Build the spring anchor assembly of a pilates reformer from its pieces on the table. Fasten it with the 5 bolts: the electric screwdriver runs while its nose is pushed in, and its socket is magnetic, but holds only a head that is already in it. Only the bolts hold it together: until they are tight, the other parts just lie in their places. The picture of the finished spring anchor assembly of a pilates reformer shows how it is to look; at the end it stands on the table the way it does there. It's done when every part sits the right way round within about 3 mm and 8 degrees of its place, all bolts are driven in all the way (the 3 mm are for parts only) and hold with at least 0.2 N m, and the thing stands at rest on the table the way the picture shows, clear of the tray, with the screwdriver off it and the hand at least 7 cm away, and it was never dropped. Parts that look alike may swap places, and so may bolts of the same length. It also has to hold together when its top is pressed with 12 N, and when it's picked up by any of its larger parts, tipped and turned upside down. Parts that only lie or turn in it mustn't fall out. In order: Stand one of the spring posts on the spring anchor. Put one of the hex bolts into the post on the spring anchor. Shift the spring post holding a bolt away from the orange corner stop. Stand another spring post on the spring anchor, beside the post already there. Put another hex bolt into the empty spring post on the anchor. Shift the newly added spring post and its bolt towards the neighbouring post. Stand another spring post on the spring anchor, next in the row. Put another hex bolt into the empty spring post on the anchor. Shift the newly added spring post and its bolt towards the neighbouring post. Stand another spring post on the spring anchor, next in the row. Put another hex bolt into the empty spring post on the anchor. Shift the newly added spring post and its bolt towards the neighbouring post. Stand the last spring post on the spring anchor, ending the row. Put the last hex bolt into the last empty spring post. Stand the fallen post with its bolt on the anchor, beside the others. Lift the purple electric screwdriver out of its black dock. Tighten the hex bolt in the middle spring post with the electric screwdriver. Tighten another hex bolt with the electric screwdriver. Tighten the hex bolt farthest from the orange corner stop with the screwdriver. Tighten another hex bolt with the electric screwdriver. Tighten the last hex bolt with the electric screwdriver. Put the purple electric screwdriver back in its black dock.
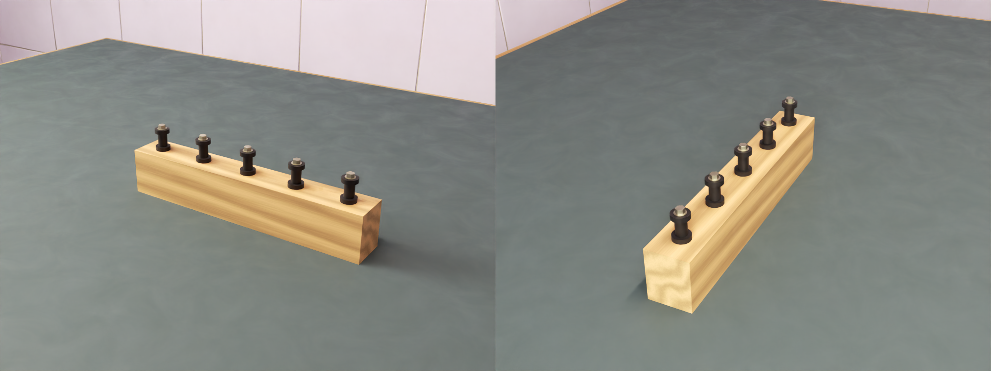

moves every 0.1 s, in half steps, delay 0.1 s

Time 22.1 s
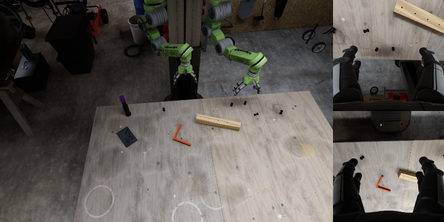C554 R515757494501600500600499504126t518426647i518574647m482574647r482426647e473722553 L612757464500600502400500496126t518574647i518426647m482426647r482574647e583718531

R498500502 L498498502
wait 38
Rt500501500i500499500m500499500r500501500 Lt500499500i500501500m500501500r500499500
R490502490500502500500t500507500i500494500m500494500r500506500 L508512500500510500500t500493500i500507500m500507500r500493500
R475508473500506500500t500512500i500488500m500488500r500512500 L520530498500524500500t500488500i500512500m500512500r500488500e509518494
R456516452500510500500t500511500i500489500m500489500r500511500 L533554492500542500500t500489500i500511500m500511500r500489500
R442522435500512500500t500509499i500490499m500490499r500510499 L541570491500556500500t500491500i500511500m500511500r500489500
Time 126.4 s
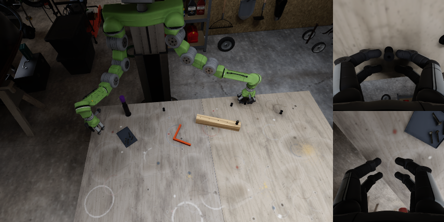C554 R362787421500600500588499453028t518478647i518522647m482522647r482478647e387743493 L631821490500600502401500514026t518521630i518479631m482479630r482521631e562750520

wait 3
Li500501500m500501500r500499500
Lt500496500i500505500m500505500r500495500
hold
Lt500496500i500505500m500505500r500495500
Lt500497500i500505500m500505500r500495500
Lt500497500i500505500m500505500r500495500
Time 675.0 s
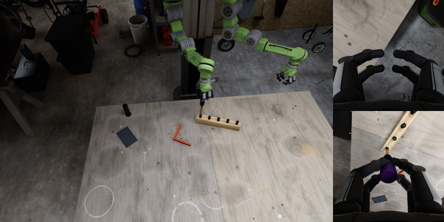C554 R540751451501600496537495407006t520489645i518511646m482510645r482488645e519707525 L698788509501600502446499584016t518516631i518484631m482484631r482516631e639724556

hold
Ri501478489
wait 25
R499500504
R499504504
R498508502
R497508503
R497510503
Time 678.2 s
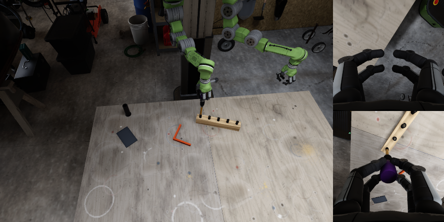C554 R540752451501600495537495407006t520489645i518511646m482510645r482488645e519708525 L698788509501600502446499584016t518516631i518484631m482484631r482516631e639724556

R498514502
R498516502
R498514502
hold
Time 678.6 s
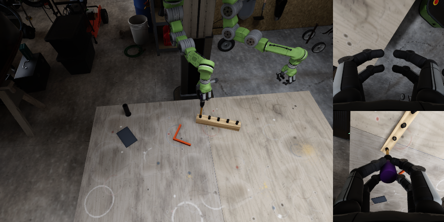C554 R540754451501600495537495407006t520489645i518511646m482510645r482488645e519709525 L698788509501600502446499584016t518516631i518484631m482484631r482516631e639724556

hold
hold
hold
hold
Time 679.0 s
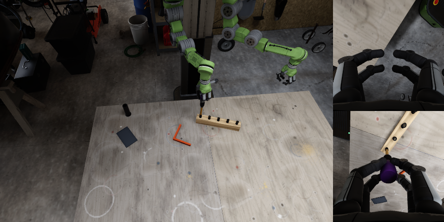C554 R540754451501600495537495407006t520489645i518511646m482510645r482488645e519709525 L698788509501600502446499584016t518516631i518484631m482484631r482516631e639724556

hold
hold
hold
hold
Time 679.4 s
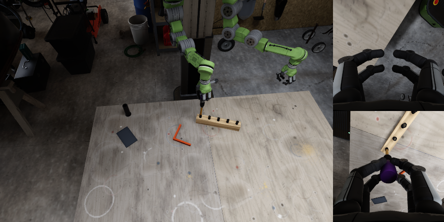C554 R540754451501600495537495407006t520489645i518511646m482510645r482488645e519709525 L698788509501600502446499584016t518516631i518484631m482484631r482516631e639724556

R497502503
R497498503
hold
R497504503
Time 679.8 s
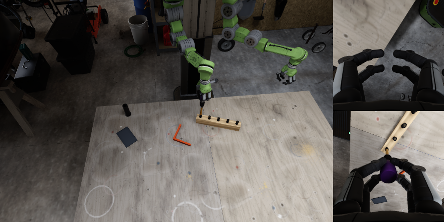C554 R540754451501600495537495407006t520489645i518511646m482510645r482488645e519709525 L698788509501600502446499584016t518516631i518484631m482484631r482516631e639724556

R497506503
R499508504
Rm501479490
hold
hold
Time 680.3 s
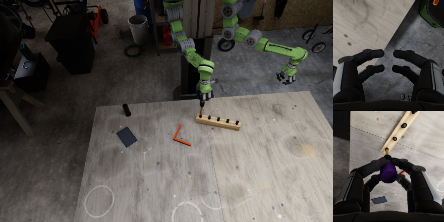C554 R540754451501600495537495407006t520489645i518511646m482510645r482488645e519709525 L698788509501600502446499584016t518516631i518484631m482484631r482516631e639724556

hold
R497504503
hold
hold
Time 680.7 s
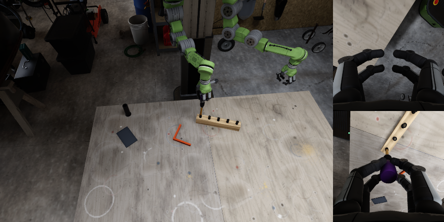C554 R540754451501600495537495407006t520489645i518511646m482510645r482488645e519709525 L698788509501600502446499584016t518516631i518484631m482484631r482516631e639724556

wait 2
Rt498513493
R497506505
R497508505
R497510503t498513494
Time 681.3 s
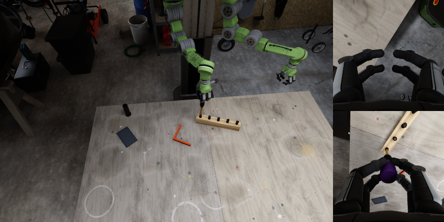C554 R540755451501600495537495407006t520489645i518511646m482510645r482488645e519709525 L698788509501600502446499584016t518516631i518484631m482484631r482516631e639724556

R497512503
hold
R497512503
hold
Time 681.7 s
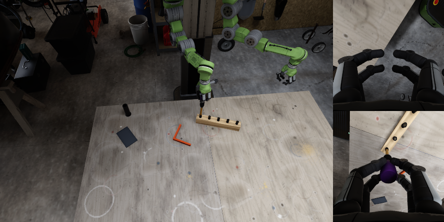C554 R540755451501600495537495407006t520489645i518511646m482510645r482488645e519710526 L698788509501600502446499584016t518516631i518484631m482484631r482516631e639724556

hold
R497510505
hold
hold
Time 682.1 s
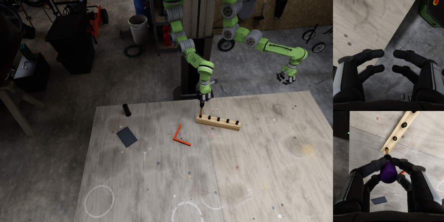C554 R539755451501600495537495407006t520489645i518511646m482510645r482488645e519710526 L698788509501600502446499584016t518516631i518484631m482484631r482516631e639724556

R497510505
R497512505
hold
R498510502
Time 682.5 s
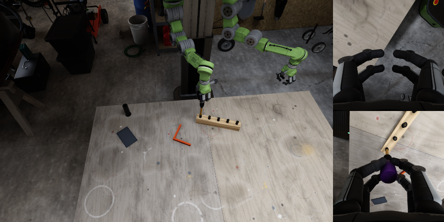C554 R539756451501600495537495407006t520489645i518511646m482510645r482488645e518710526 L698788509501600502446499584016t518516631i518484631m482484631r482516631e639724556

R498510502
hold
hold
R499512504
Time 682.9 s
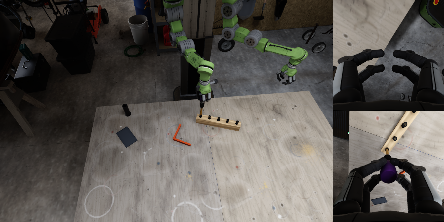C554 R540756451501600495538495408006t520489645i518511646m482510645r482488645e519710526 L698788509501600502446499584016t518516631i518484631m482484631r482516631e639724556

hold
hold
R499512504
hold
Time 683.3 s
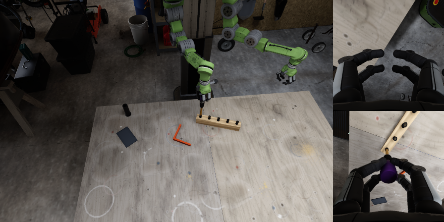C554 R540756451501600495537495407006t520489645i518511646m482510645r482488645e519711526 L698788509501600502446499584016t518516631i518484631m482484631r482516631e639724556

hold
R499514504
hold
hold
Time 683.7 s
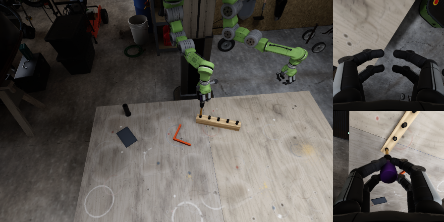C554 R540756451501600495537495407006t520489645i518511646m482510645r482488645e519711526 L698788509501600502446499584016t518516631i518484631m482484631r482516631e639724556

hold
hold
hold
hold
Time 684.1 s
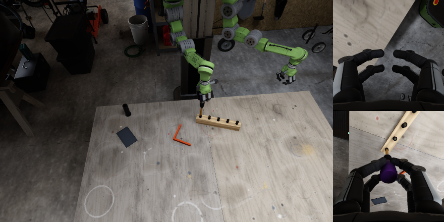C554 R540756451501600495537495407006t520489645i518511646m482510645r482488645e519711526 L698788509501600502446499584016t518516631i518484631m482484631r482516631e639724556

hold
hold
hold
hold
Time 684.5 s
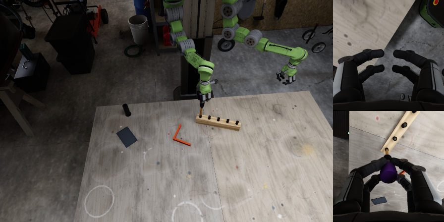C554 R540756451501600495537495407006t520489645i518511646m482510645r482488645e519711526 L698788509501600502446499584016t518516631i518484631m482484631r482516631e639724556

hold
R502512502505500503500
R510508498506500507500
R510506498
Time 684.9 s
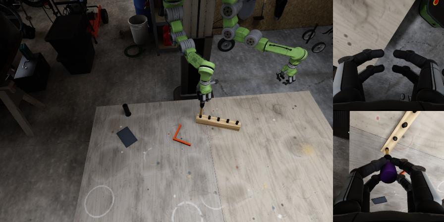C554 R540756451500600496537496407006t520489645i518511646m482510645r482488645e519710525 L698787509501600502446499584016t518516631i518484631m482484631r482516631e639724556

R504506501503500503500
R501494504
R499474506
R497472505
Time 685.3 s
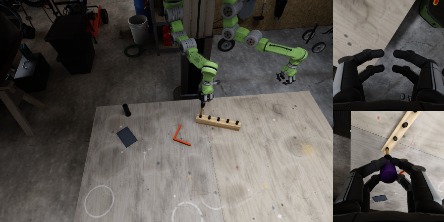C554 R542755450497600498538499407006t520489645i518511646m482510645r482488645e521707523 L698788509501600502446499584016t518516631i518484631m482484631r482516631e639724556

R498476502i500477488
R499486504
R499480504
R497480503
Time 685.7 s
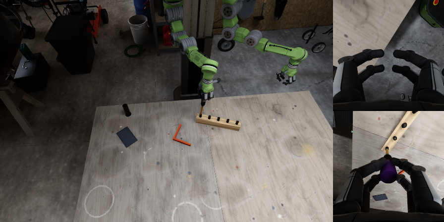C554 R542751450497600498537499407006t520489645i518511646m482510645r482488645e521705523 L698788509501600502446499584016t518516631i518484631m482484631r482516631e639724556

Rm500479489
hold
hold
hold
hold
hold
hold
hold
hold
hold
hold
hold
hold
hold
hold
hold
hold
hold
hold
hold
hold
Rr500525487
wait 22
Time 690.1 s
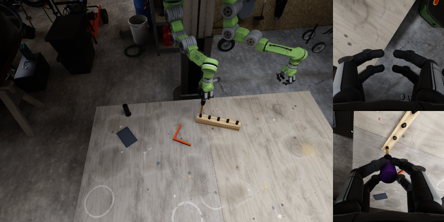C554 R541750450497600498537499407006t520489645i518511646m482510645r482488645e521703523 L698788509501600502446499584016t518516631i518484631m482484631r482516631e639724556

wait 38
R497490503
R488474501
R473462498m500478488
R447470492
R425484484500500498500
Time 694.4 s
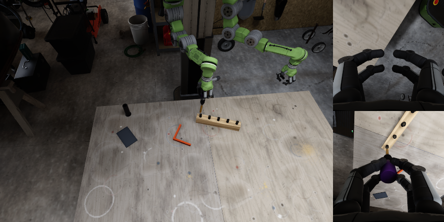C554 R539746450497600498537499407006t520489645i518511646m482510645r482488645e520701523 L698788509501600502446499584016t518516631i518484631m482484631r482516631e639724556

R413496479e461508482
R411498479
R412498483
R413494489
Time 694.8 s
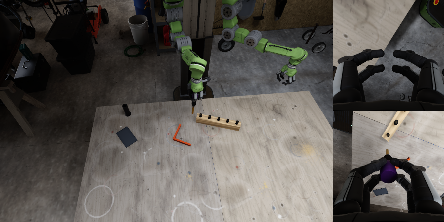C554 R523745445498600498537499407006t520489645i518511646m482510645r482488645e513701520 L698788509501600502446499584016t518516631i518484631m482484631r482516631e639725556

R415496495
R414496499
R412496502
R411498504500500498500
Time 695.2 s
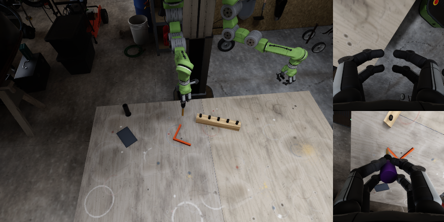C554 R506744443498600498537498407006t520489645i518511646m482510645r482488645e504701519 L698788509501600502446499584016t518516631i518484631m482484631r482516631e639725556

R413498503
R413498505e460510497
R414498511 Le502494498
R413498516
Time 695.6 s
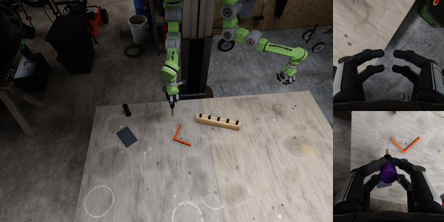C554 R488744443499600498537498407006t520489645i518511646m482510645r482488645e496702519 L698788509501600502446499584016t518516631i518484631m482484631r482516631e639725556

R414498518
R413502522
R413498524
R416496525498500500500
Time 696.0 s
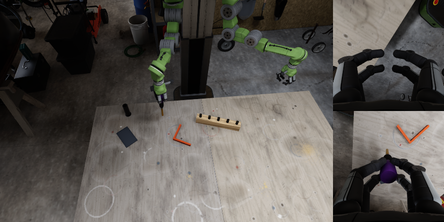C554 R471745446499600498537498407006t520489645i518511646m482510645r482488645e487703520 L698788509501600502446499584016t518516631i518484631m482484631r482516631e639724556

R418496529e459510509
R419496533
R420498535500502500500
R420498535
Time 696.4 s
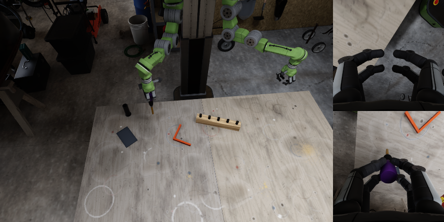C554 R453745452500600497537497407006t520489645i518511646m482510645r482488645e479705523 L698788509501600502446499584016t518516631i518484631m482484631r482516631e639725556

R420500535
R422498536500500500500
R424498538
R425496540
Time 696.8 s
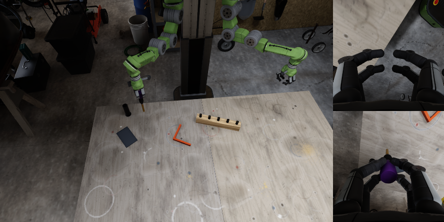C554 R437745458500600497537497407006t520489645i518511646m482510645r482488645e471705526 L698787509501600502446499584016t518516631i518484631m482484631r482516631e639725556

R423496540500500500500
R421496541
R419496539
R421496539500500500500
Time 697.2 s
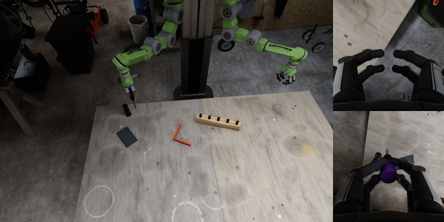C554 R421745466501600497537497407006t520489645i518511646m482510645r482488645e463704529 L698787509501600502446499584016t518516631i518484631m482484631r482516631e639725556

R423496538
R432500534
R448504526498500500500
R469506517
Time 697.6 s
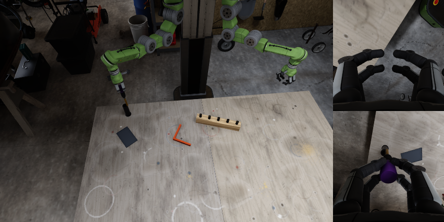C554 R405745473501600497537497407006t520489645i518511646m482510645r482488645e454703531 L698787509501600502446499584016t518516631i518484631m482484631r482516631e639725556

R488502509
R499498504
hold
hold
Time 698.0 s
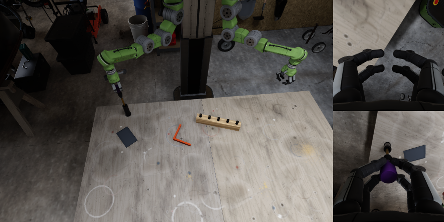C554 R401747475502600497537496407006t520489645i518511646m482510645r482488645e452703532 L698787509501600502446499584016t518516631i518484631m482484631r482516631e639725556

hold
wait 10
R502498502
R504502501
R506508501
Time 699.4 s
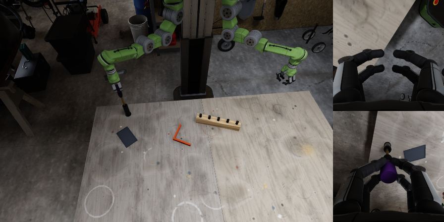C554 R401747475501600497537496407006t520489645i518511646m482510645r482488645e452703532 L698787509501600502446499584016t518516631i518484631m482484631r482516631e639725556

R506510501
R504508501
R502508502
R502510502
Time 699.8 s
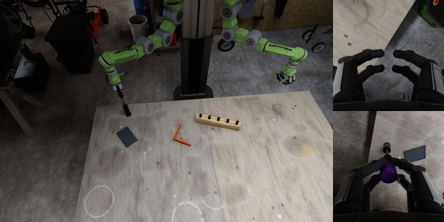C554 R402749474501600497537496407006t520489645i518511646m482510645r482488645e452705532 L698787509501600502446499584016t518516631i518484631m482484631r482516631e639725556

R503510503
R503508503
hold
hold
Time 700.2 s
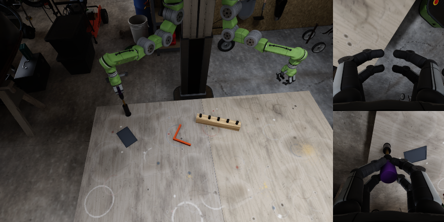C554 R402752474501600497537496407006t520489645i518511646m482510645r482488645e453707532 L698787509501600502446499584016t518516631i518484631m482484631r482516631e639725556

hold
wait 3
R501506504
R501526504
R501546504
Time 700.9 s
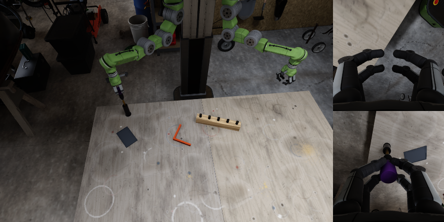C554 R402752474501600497537496407006t520489645i518511646m482510645r482488645e453707532 L698787509501600502446499584016t518516631i518484631m482484631r482516631e639725556

R500556502
R500560502
R500560502
R501556504
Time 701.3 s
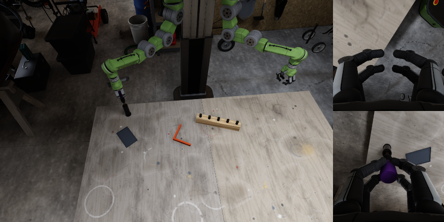C554 R402764474502600497537496407006t520489645i518511646m482510645r482488645e453714532 L698787509501600502446499584016t518516631i518484631m482484631r482516631e639725556

R501546504
R501532504
R503520503
R502510502
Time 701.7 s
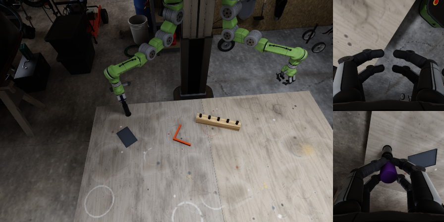C554 R402774475502600497537497407006t520489645i518511646m482510645r482488645e453720533 L698787509501600502446499584016t518516631i518484631m482484631r482516631e639725556

Rt499512494
hold
hold
hold
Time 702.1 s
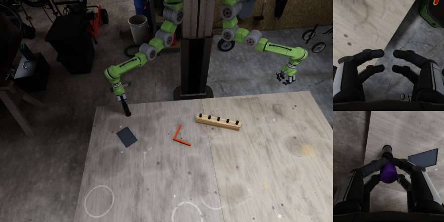C554 R402775475501600497537497407005t520489645i518511646m482510645r482488645e454720533 L698788509501600502446499584016t518516631i518484631m482484631r482516631e639725556

hold
R503508503t499506498i500488495m500489495r500513495
Rt500500501i500499500m500499500r500501500
Rt500499500i500501500m500501500r500499500
Rt500498500i500501500m500502500r500498500
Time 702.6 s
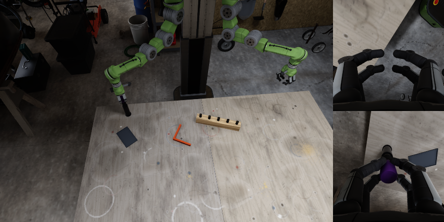C554 R402775475501600496537496407007t521488645i518512646m482510645r482487646e454720533 L698788509501600502446499584016t518516631i518484631m482484631r482516631e639725556

Ri500502500m500502500r500498500
Rt499497500i500503500m500503500r500497500
Rt499489501i500512501m500513501r500490501
Rt498480501i500521500m500522501r500481501
Rt498479501i500527500m500529501r500480501
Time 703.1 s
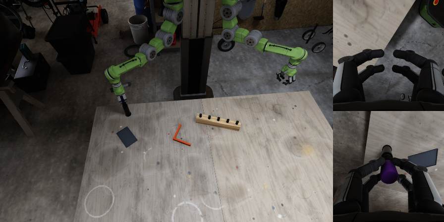C554 R402775474501600496537496407015t520484645i518515645m482513645r482483645e454720533 L698788509501600502446499584016t518516631i518484631m482484631r482516631e639725556

R500500502t499488501i500516500m500517501r500488501
Rt500497500i500504500m500505500r500496500
Rt500501500m500498500
Rm500497500
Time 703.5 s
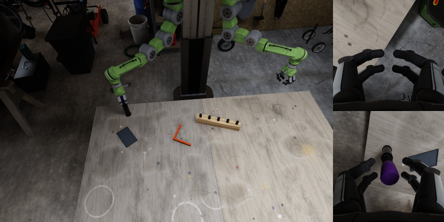C554 R402776474501600497537496407056t519465646i518537646m482537646r482466647e454721533 L698787509501600502446499584016t518516631i518484631m482484631r482516631e639725556

hold
hold
Rm500499500
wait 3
R501488504
R501470504
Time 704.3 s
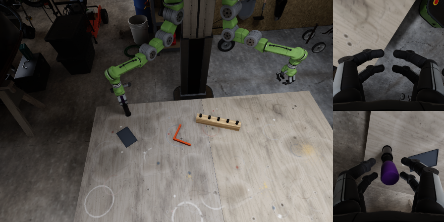C554 R402776475501600497537496407052t519466646i518535646m482534646r482466646e454721533 L698787509501600502446499584016t518516631i518484631m482484631r482516631e639725556

R501448504
R501432504
R509428512
R520434526e511486512
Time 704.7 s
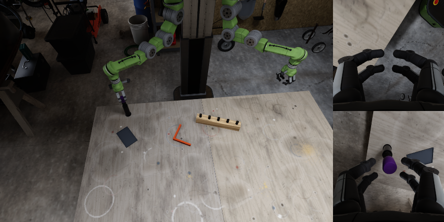C554 R402765475501600496537496407052t519466646i518535646m482534646r482466646e454716533 L698787509501600502446499584016t518516631i518484631m482484631r482516631e639725556

R534452540
R542472548
R544486548e535500537
R536492539 Le502500498
